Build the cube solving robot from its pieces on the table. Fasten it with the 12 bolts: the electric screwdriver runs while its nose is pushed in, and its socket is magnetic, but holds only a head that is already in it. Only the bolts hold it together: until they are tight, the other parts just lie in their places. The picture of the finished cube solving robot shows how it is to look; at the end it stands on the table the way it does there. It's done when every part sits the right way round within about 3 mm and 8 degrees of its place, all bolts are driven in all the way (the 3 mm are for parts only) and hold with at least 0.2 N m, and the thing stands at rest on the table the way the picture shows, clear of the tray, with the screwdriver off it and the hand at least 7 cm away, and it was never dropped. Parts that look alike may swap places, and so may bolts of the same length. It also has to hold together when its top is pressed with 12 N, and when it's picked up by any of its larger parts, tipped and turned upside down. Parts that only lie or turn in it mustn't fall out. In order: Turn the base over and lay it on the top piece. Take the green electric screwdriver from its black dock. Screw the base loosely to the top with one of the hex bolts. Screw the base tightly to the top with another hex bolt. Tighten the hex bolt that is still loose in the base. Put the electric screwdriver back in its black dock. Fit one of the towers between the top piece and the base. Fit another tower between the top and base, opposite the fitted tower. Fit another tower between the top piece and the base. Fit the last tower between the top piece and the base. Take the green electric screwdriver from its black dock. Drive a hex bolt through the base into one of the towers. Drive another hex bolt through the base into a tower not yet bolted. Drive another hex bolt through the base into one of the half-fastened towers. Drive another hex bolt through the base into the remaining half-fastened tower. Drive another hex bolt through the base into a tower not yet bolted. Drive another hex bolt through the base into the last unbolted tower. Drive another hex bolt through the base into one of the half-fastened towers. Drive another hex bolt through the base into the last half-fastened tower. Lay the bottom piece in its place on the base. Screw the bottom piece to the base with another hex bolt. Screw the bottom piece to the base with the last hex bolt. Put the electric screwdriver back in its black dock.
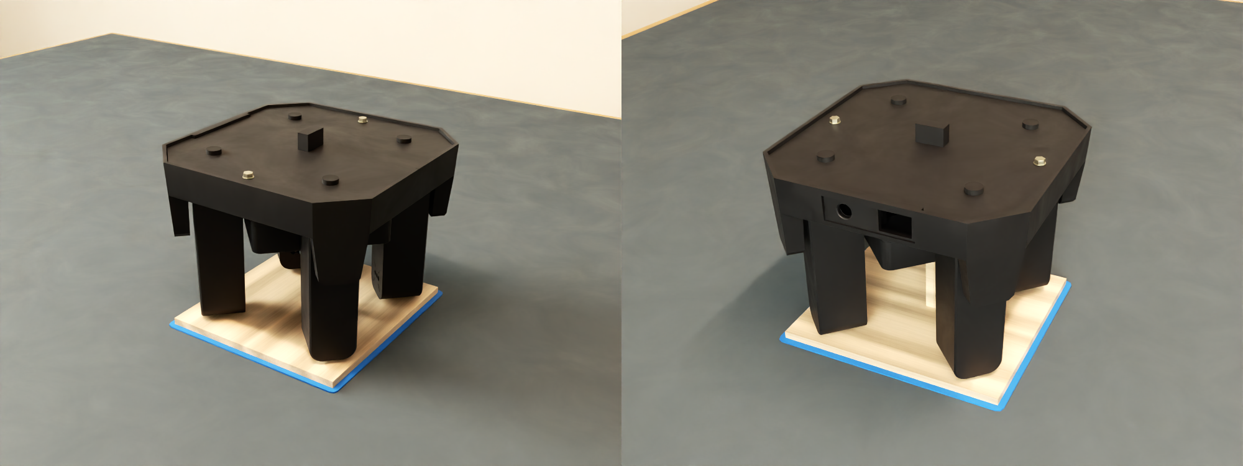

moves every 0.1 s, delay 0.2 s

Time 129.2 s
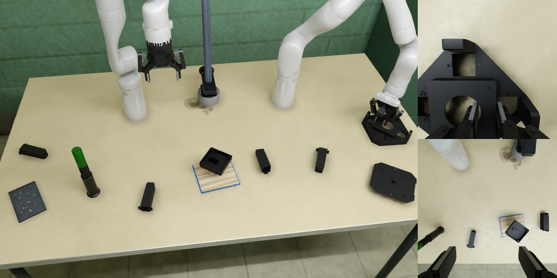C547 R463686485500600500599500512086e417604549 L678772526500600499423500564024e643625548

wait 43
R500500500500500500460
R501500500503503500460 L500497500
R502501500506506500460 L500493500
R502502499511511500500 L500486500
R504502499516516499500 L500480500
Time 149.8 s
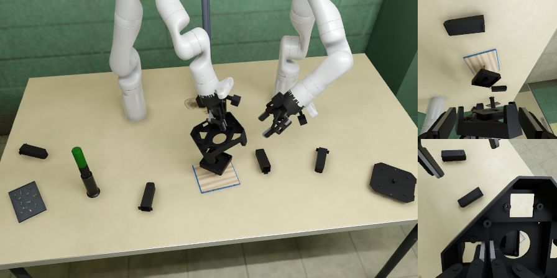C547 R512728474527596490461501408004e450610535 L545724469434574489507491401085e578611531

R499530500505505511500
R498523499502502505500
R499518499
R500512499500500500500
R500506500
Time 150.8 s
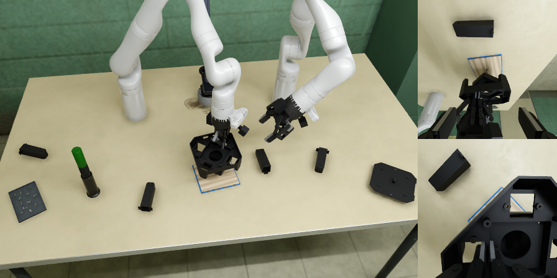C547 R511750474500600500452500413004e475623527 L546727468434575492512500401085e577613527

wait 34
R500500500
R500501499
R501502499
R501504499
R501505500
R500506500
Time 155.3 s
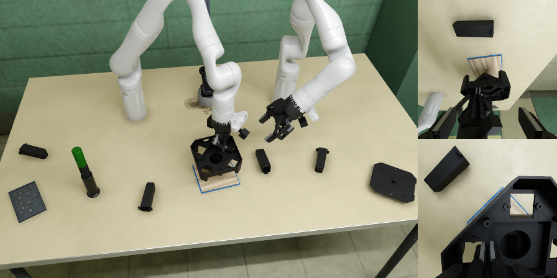C547 R512753473500600500452500412004e477625525 L546727468434575492512500401085e577613527

hold
R499502500
R500502501
R500502501
hold
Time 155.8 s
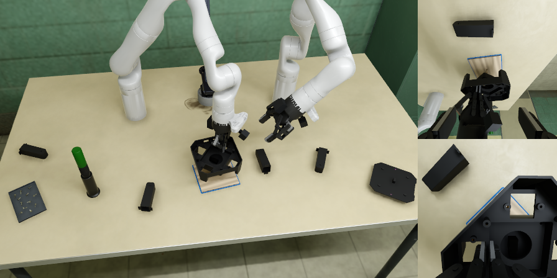C547 R512754473500600500452500412004e478625525 L546727468434575492512500401085e577613527

R499501501501500500507
hold
R500501500
hold
hold
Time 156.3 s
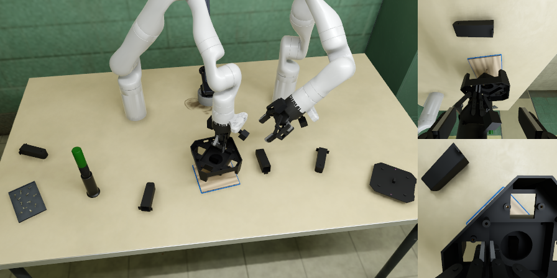C547 R512755474500600500452500412004e478625525 L546727468434575492512500401085e577613527

hold
R500501500500500500514
R500501500500500500508
R500500500
hold
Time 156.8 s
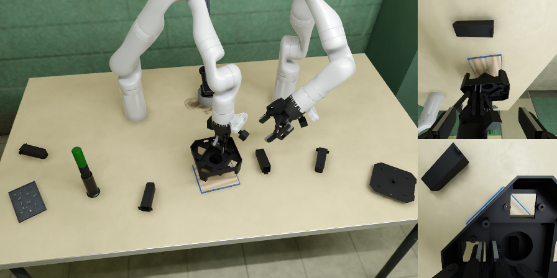C547 R512755473500600500452500412022e478626525 L546727468434575492512500401085e577613527

hold
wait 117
R500498500
R500494500
R501487500
R501482500
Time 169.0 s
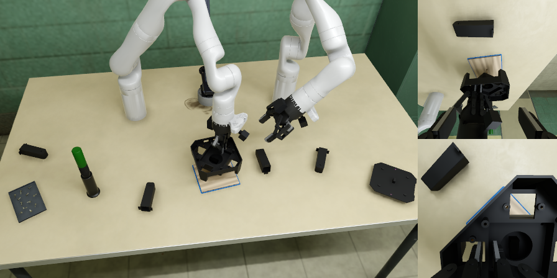C547 R511755474500600500452500412014e478626525 L546727468434575492512500401085e577613527

R501476500
R497472499501499501540
R489468497502498503540
R478469494503497506540
R466473491505494509534e494498495
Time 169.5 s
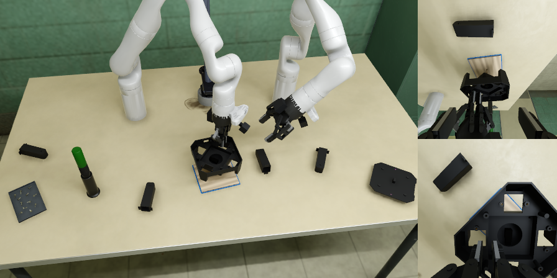C547 R511744473500600501452500412014e473622527 L546727468434575492512500401085e577613527

R456478489506492512500
R450482487507492514500
R448486487506492514500
R447490487506491514500
R447492487505491515500
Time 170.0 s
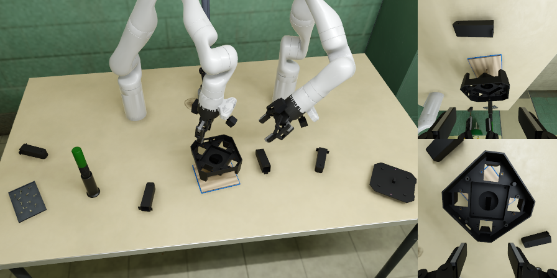C547 R493730468483598507462500407060e469620524 L546727468434575492512500401085e577613527

R446494486505492516500e507507489
R445495486505491516500
R443497487504491516500
R444500488503491516500
R445503488503491516500e509507494
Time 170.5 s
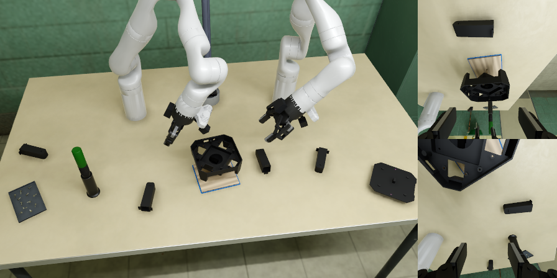C547 R464725461457590510478500403060e469622518 L546727468434575492512500401085e577613527

R445504487502490516500
R445506487501490516500
R446509486501491516500
R447511487500491516500
R451513488500491515500e518517490
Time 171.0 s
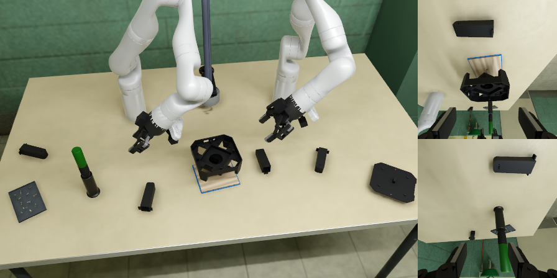C547 R435726453432574504494500400060e472625514 L546727468434575492512500401085e577613527

R457514490500492514500
R463513492499493512500
R473510494499494508500
R483507496499496505500
R493504498
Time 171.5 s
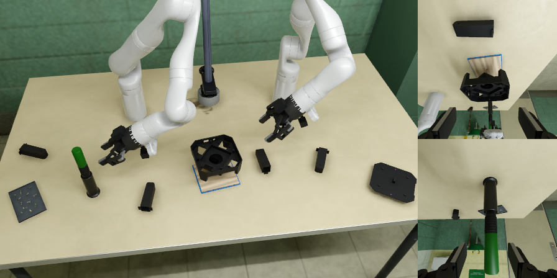C547 R410733447416554494507500400060e480634508 L546727468434575492512500401085e577613527

hold
R500500500500499500500
hold
hold
hold
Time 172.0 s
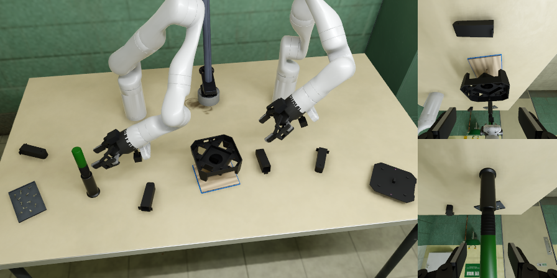C547 R406734445414550490511500401060e482636506 L546727468434575492512500401085e577613527

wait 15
R499500500
R497501499
R494502499
R490505499
R487508498
R483509498
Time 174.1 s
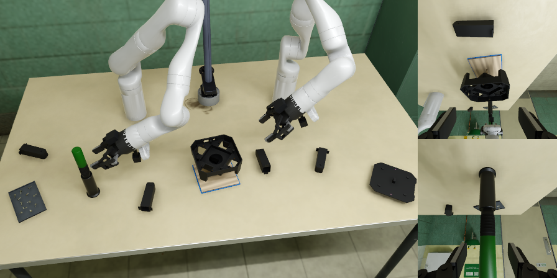C547 R405735445414550490511500401060e482637506 L546727468434575492512500401085e577613527

R483510498
R482509498
R485508498
R486506499
R490505499
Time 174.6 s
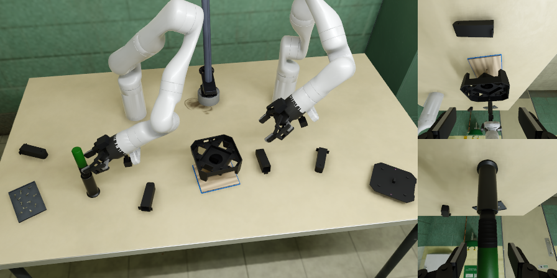C547 R396740444414550490511500401060e481640500 L546727468434575492512500401085e577613527

R493504499
hold
R498501500
hold
R500500500
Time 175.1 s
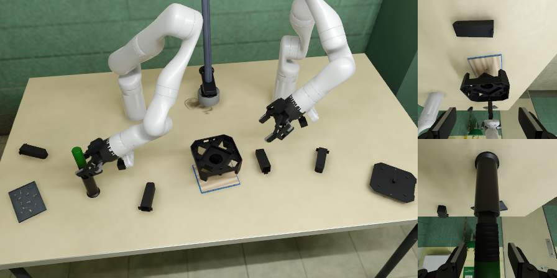C547 R391742443414550490511500401060e481641497 L546727468434575492512500401085e577613527

R501500500500500500460
R501500500500500500460
R500500500500500500460
R500500500500500500460e504503501
R500500500500500500490
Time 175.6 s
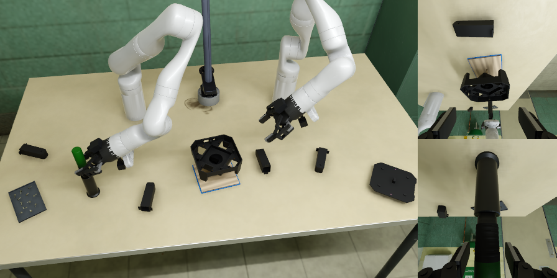C547 R391742443414550490511500401042e481641497 L546727468434575492512500401085e577613527

R500500500500500501490
R500500500500500501490
hold
hold
hold
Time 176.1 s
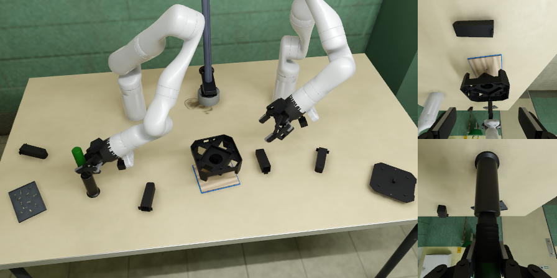C547 R391742443414550490511500401031e482642497 L546727468434575492512500401085e577613527

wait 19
R500499500
R499496500
R499491500
R499481499
R501473499
R501468499
R501466500
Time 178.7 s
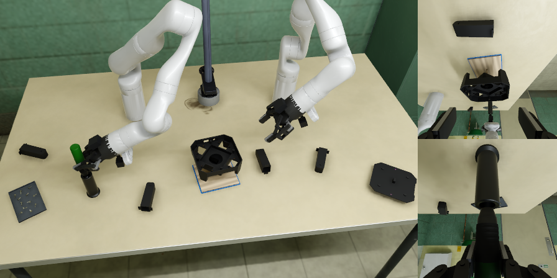C547 R391737443414550490511500401031e480639499 L546727468434575492512500401085e577613527

R500463500
R500462499500500500500
R501463496500497500500
R504467491500493499500
R511474483501485498500e480478529
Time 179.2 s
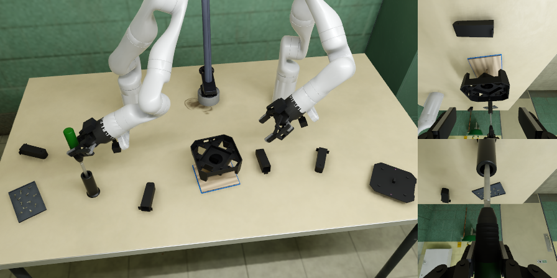C547 R391718443414550490512500401031e471627509 L546727468434575492512500401085e577613527

R518482476501476497500
R528490470502468495500
R535497468503464494500
R540502472503463495500
R542505478504463495500
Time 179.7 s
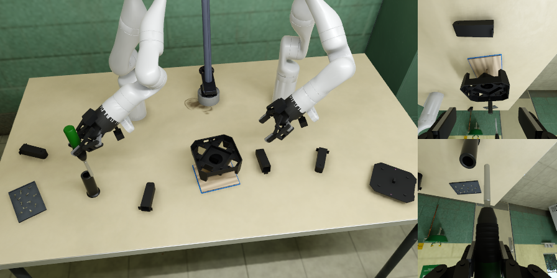C547 R401708431428556459550501414031e457614524 L546727468434575492512500401085e577613527

R545508485505463495500
R546510490505463495500e455489516
R543511498505465496500e458492512
R539510504505467497500e465495511
R531509506505473498500
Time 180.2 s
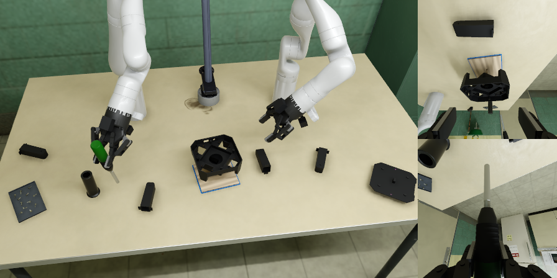C547 R423712422472565429593501463031e436607534 L546727468434575492512500401085e577613527

R519506505503484499500
R509503504501492499500
R506503504501494499500e494500500
R505502503501495500500
R506504503502495500500
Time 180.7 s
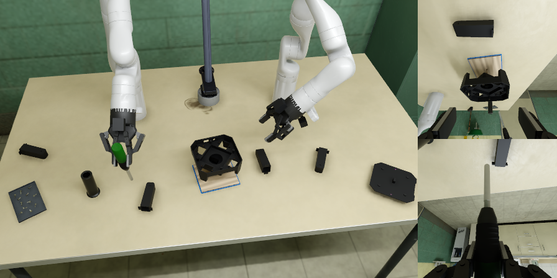C547 R435715424497569428600501497031e426605538 L546727468434575492512500401085e577613527

R506503503501495500500
R505503503501495500500
R505503504501495500500e493500499
R505502503501495500500
R505502503501495500500e490500498
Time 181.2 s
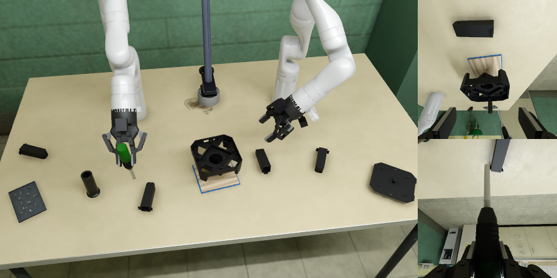C547 R438717426504571429600501506031e424605538 L546727468434575492512500401085e577613527

R505503504502495500500e488500497
R505501503501495500500
R506503503502494500500e488500496
R505503503502494500500
R506501503502494499500
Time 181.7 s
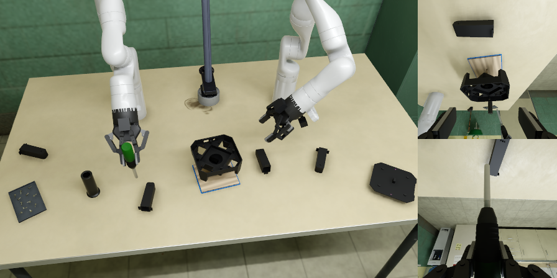C547 R440718427510571431599501515031e420605537 L546727468434575492512500401085e577613527

R506503504502494499500
R505502504502494500500
R506504505502493500500e482502495
R506503506502493500500
R508503506501492500500
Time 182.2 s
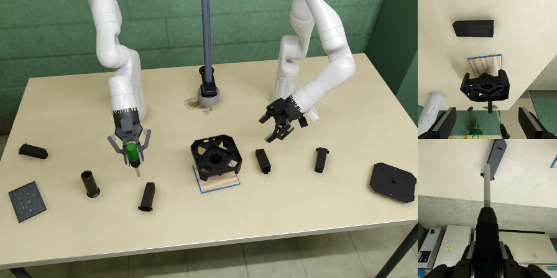C547 R443719429517573434597501525031e411605535 L546727468434575492512500401085e577613527

R508503507501491500500
R507503506501492500500
R505503505501494500500
R506503505501494500500
R506503505501494501500
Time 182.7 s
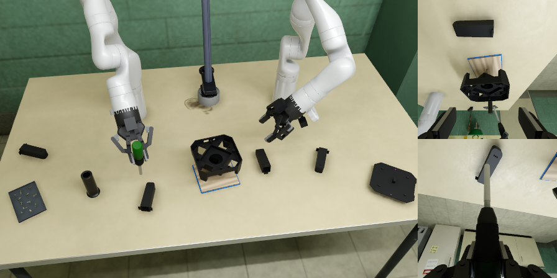C547 R446721432525574438593501537031e402607534 L546727468434574492512500401085e577613527

R505503505501494501500
R505503505502493500500
R509506511502488500500
R515511519503480502500
R517514525504475503500
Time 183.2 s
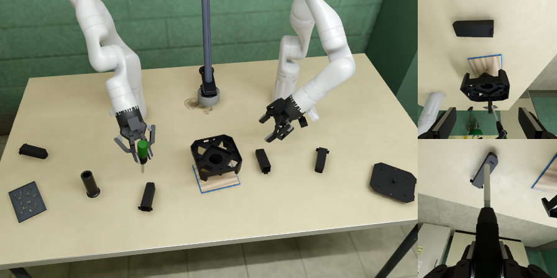C547 R449722435531576443587501549031e392609530 L546727468434575492512500401085e577613527

R516511524503475502500
R514510523503477502500e445543469
R513509522503480502500e452547465
R510508518502484502500e461546466
R506506512501489501500e474537473
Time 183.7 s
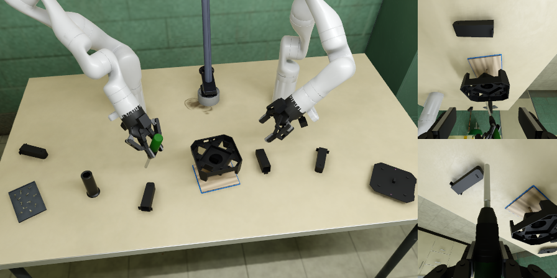C547 R457729448548580464559501581031e362627517 L546727468434575492512500401085e577613527

R503503506501494501500
hold
hold
hold
hold
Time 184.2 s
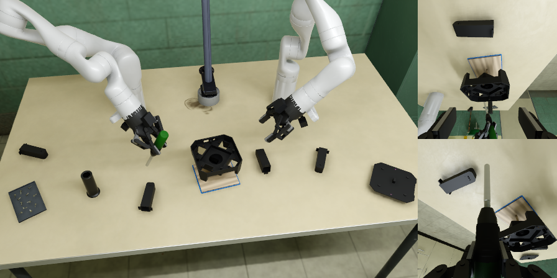C547 R459731452550582472547501588031e350642506 L546727468434575492512500401085e577613527

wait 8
L497499499500501500465
L491498498500502499500
L482495496500505498500e489501500
L473491493500508497500
L464487491499510496500
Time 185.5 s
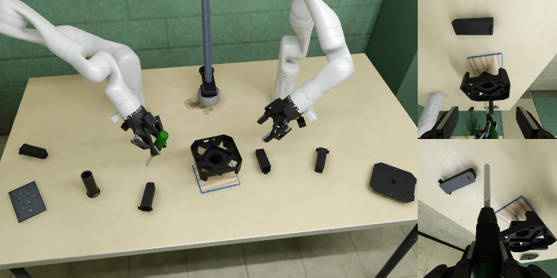C547 R459731452550582472547501588031e351641506 L543726468434575494510500400069e577613527

L456485490498512495500
L452484488498513494500
L452484488498514495500
L451484489498514495500
L450484489497513495500
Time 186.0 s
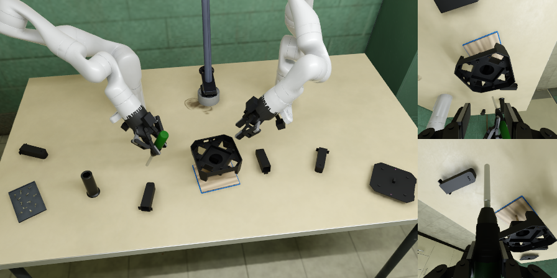C547 R459731452550582472547501588031e351641506 L522719462441581505488498401050e568614526

L448484489497514495500
L450484488497514496500e470518484
L452485489497514496500
L456486489496512497500
L460488489497511497500
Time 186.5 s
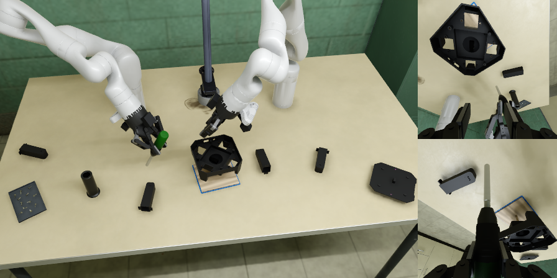C547 R459731452550582472547501588031e351641506 L496710455452586516463496407050e554621518

L465490490497510498500
L469492490497509498500
L470493491497508498500
L472496494498507499500
L477500496499505499500
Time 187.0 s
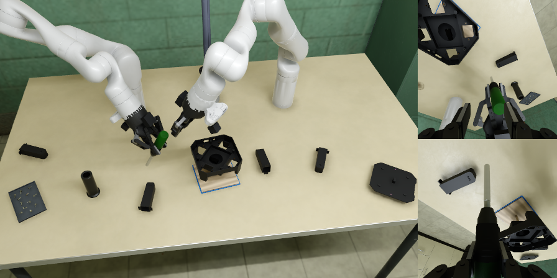C547 R459731452550582472548501588031e351641506 L476704449460590519445493416050e541634507

L486504497
L493505500500501500500
L498503499
hold
L500500500500500501500
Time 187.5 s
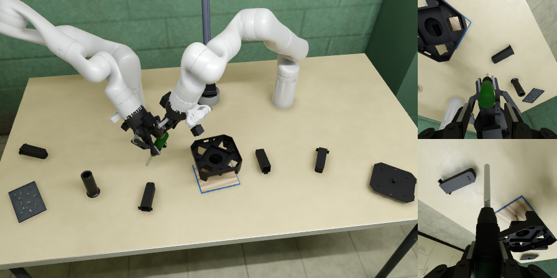C547 R459731452550582472547501588031e351641506 L467704448464591520440493420050e534645500

hold
hold
hold
hold
hold
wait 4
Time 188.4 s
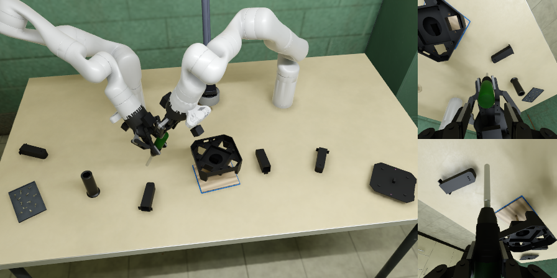C547 R459731452550582472547501588031e351641506 L467704448463591520440493421050e535644500

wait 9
L500502500
L499504500
L498508501
L496511502
L495515503
L493517504
L492518504
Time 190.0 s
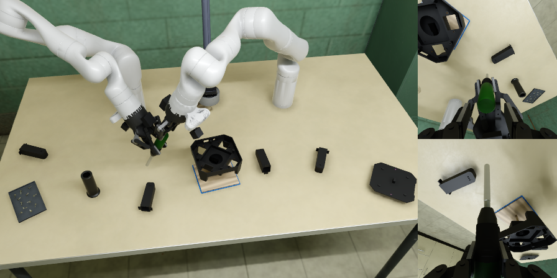C547 R459731452550582472547501588031e351641506 L467708448463591520440493421050e534644501

L493515504
L495512503
L497508502
L498505501
hold
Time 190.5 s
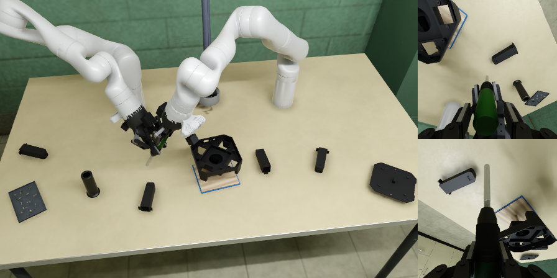C547 R459731452550582472547501588031e351641506 L463716450463591520440493421050e532644503

hold
hold
L500499500500500500460
L500499500500500500460
L500500500500500500460
L500501500500500500468
